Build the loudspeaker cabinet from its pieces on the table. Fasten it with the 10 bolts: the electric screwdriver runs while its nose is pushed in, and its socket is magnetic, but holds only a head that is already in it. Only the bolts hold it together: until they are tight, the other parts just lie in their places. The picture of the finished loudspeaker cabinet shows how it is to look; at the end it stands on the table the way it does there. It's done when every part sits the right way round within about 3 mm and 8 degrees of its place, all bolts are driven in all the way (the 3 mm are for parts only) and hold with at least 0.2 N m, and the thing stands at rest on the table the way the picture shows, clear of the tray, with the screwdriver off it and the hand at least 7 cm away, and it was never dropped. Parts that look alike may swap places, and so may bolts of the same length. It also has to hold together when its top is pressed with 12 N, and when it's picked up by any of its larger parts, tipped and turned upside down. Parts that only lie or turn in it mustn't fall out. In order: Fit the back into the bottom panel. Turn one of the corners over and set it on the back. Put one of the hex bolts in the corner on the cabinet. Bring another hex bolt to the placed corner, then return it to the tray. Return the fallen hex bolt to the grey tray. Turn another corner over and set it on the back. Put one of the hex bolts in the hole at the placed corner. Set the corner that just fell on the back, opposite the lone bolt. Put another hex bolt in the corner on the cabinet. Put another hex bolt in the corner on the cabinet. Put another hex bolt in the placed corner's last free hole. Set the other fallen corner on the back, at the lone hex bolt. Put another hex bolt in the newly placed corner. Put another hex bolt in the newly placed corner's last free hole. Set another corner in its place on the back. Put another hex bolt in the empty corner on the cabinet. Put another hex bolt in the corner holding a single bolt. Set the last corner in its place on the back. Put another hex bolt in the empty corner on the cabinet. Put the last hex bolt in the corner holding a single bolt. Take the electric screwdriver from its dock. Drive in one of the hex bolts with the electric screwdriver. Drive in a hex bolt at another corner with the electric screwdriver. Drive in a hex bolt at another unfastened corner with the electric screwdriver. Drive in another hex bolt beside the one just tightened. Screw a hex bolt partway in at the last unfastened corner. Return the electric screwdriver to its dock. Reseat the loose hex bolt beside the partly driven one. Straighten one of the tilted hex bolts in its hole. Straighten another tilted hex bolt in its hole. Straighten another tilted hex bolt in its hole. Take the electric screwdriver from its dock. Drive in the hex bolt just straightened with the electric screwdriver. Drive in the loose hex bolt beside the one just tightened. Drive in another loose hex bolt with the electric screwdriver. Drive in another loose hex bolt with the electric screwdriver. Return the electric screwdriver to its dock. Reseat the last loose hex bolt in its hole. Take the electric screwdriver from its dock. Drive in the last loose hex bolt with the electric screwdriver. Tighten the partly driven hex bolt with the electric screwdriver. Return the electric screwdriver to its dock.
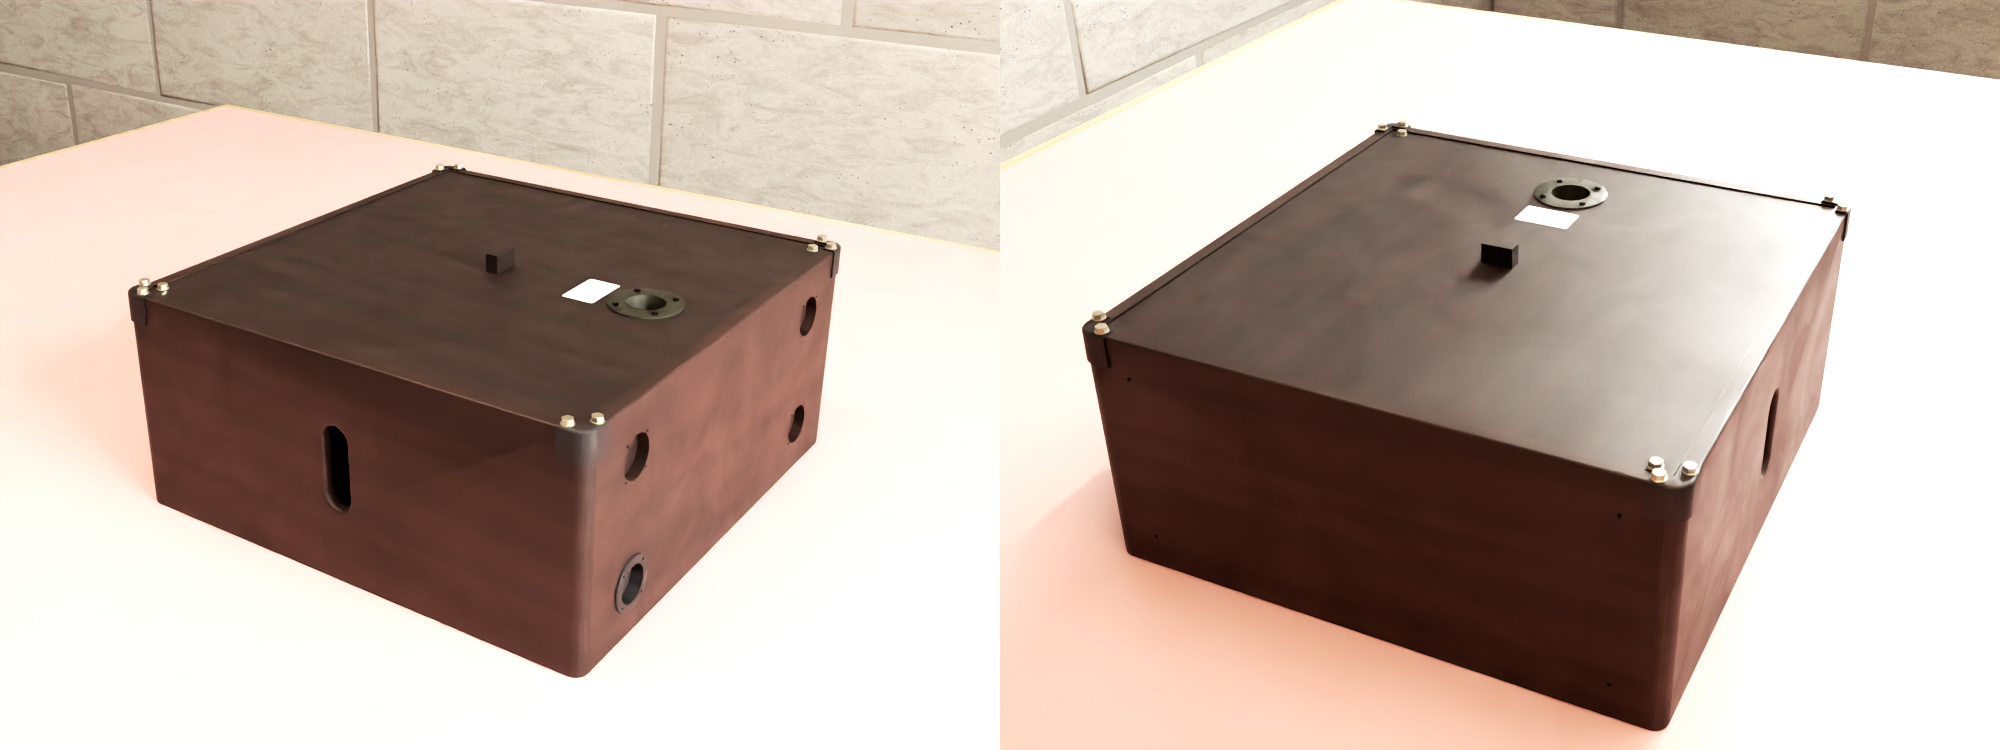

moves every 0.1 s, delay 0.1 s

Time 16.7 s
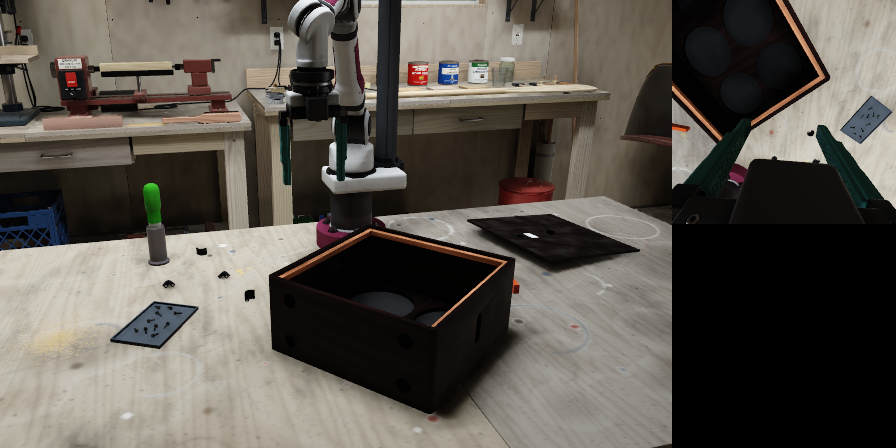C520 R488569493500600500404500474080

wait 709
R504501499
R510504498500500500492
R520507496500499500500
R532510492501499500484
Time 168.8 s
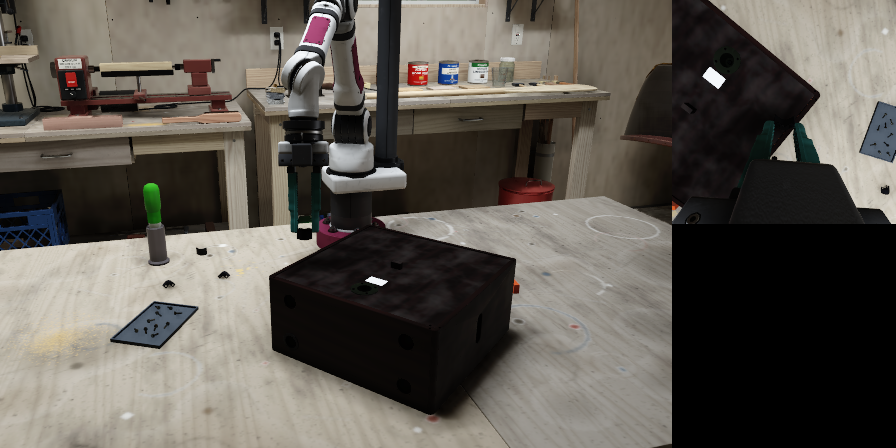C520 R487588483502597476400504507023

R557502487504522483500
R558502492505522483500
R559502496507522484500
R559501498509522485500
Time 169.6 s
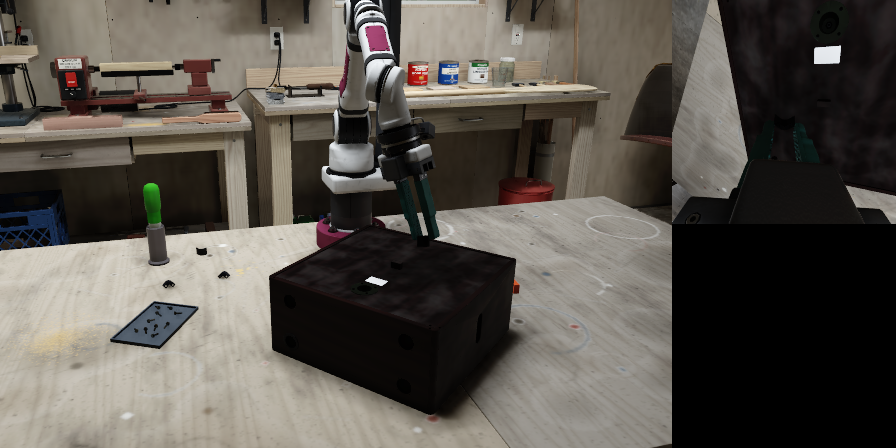C520 R537589479529595487435530570023

R557507511515520491500
R556510513516520492500
R553511514517519493500
R548514515516518495500
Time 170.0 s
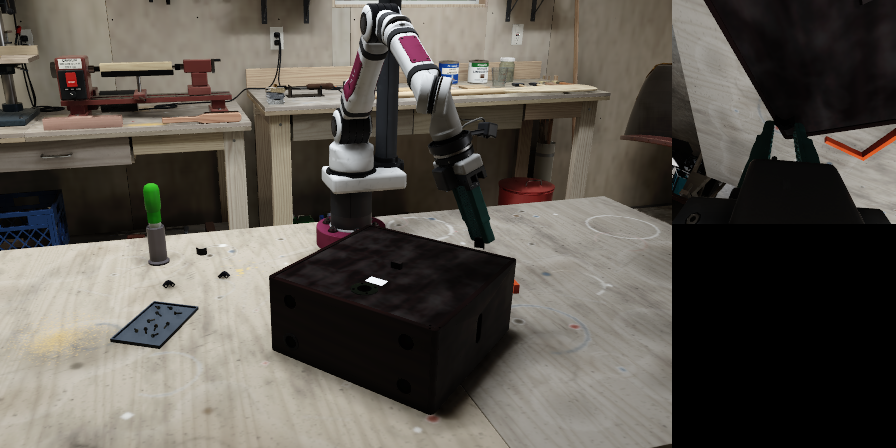C520 R561592484538593499462517591023

R543517516514515496500
R533517513511512497500
R521514510508508498500
R510509506504504499500
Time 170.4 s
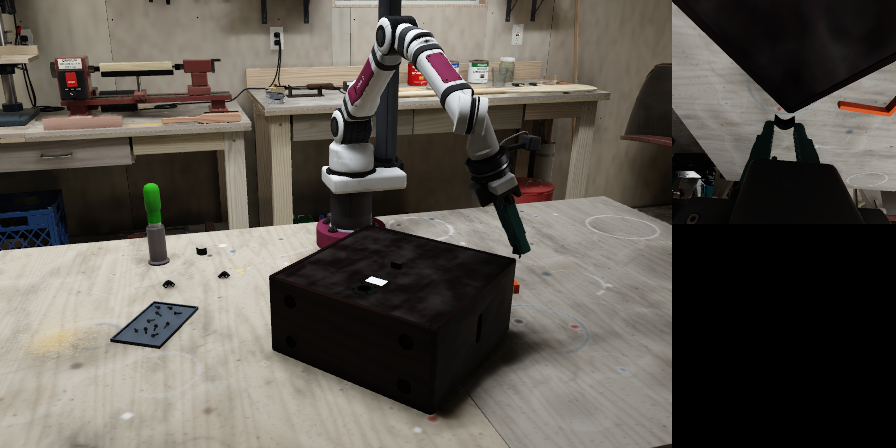C520 R577598490543590508481500598023

hold
R501501500
hold
hold
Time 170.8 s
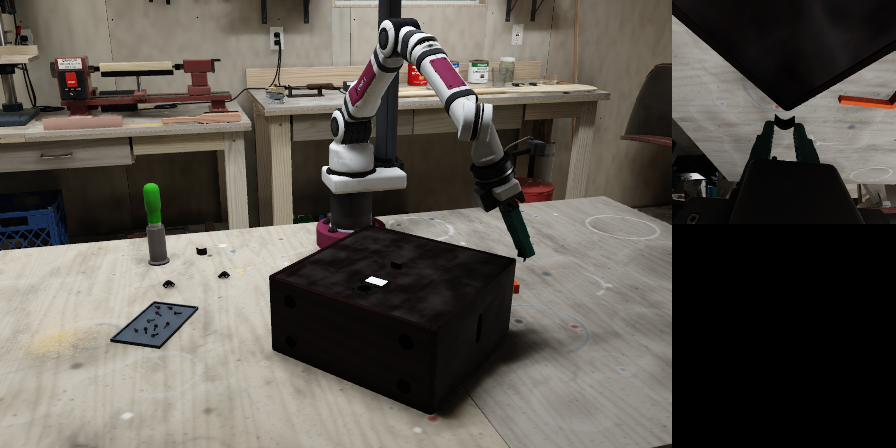C520 R579600491543590509483498599023

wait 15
R498501501
R496503501
R495505501
R494506501
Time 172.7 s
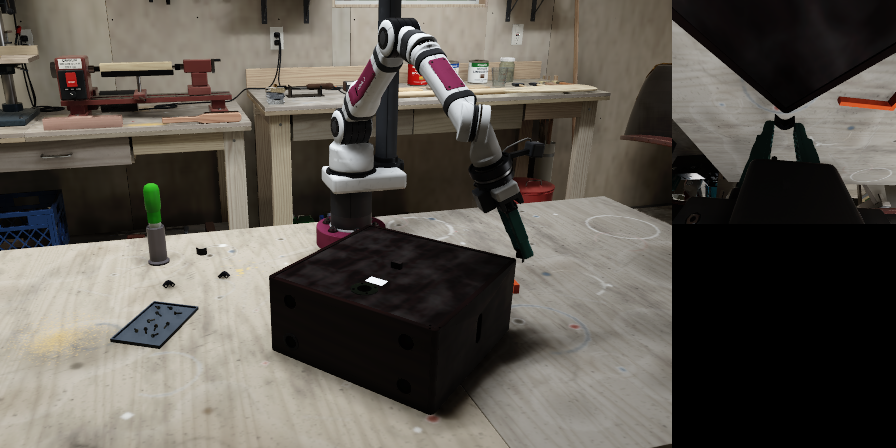C520 R578600491543590509483498599023

R494505501
R494504500
R495503499
R496502499
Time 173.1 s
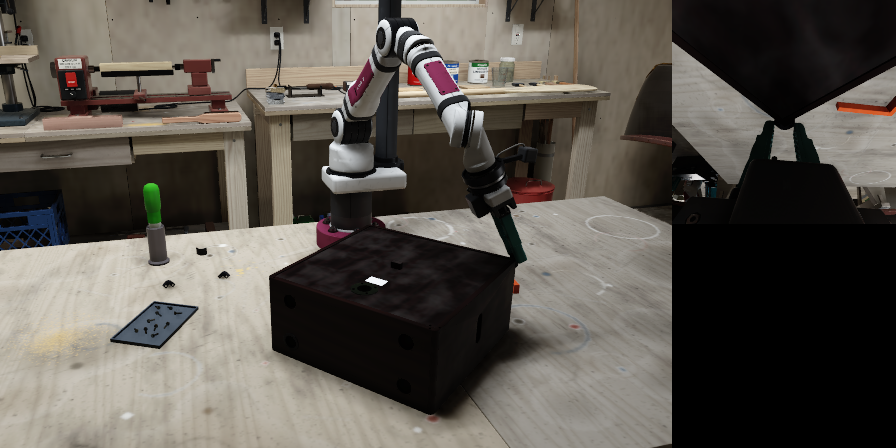C520 R576603491543590509483498599023

R496502500
hold
R497503501
hold
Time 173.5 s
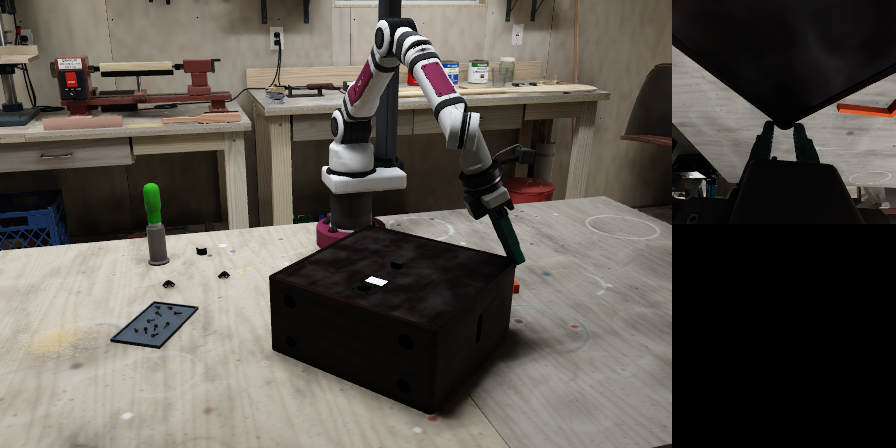C520 R575603491544589509483499599023

hold
R497502501
hold
R497502501501500501515
R497502501501500502508
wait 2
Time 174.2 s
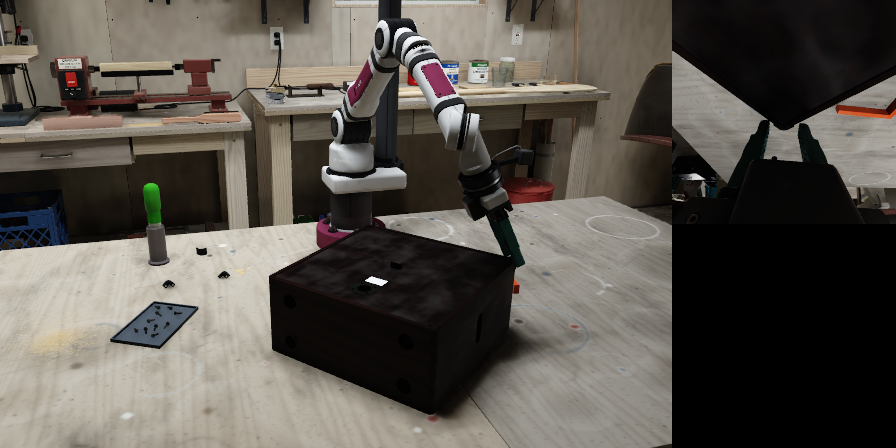C520 R574604491543590509483498599035

hold
hold
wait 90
R500496500
R501491500
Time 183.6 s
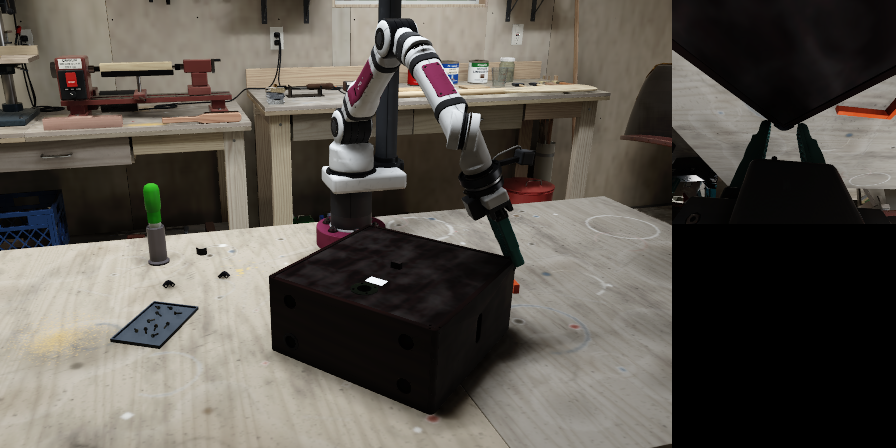C520 R574603491543590509483498599031

R503483500
R502478498
R496478494499499500500
R487481489497497500503
